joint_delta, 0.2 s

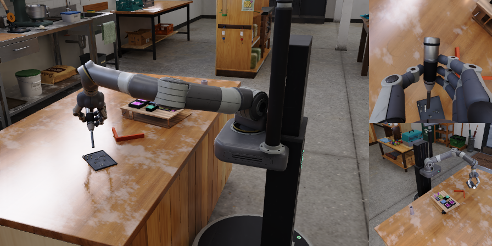R joints -62 72 -87 83 38 73 106, 750 112 123, 36 -36 -86, -78 -61 -8, 28, tips 0 -27 176, 30 24 177, 0 24 178, -30 24 178. Torso joints 609. Base. Camera -206 1396 751, 34 -86 -39, -93 -36 -2

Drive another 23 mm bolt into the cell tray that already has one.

R497524494489495535539485t500526490i500485495m500487496r500486496 T499 B500500500
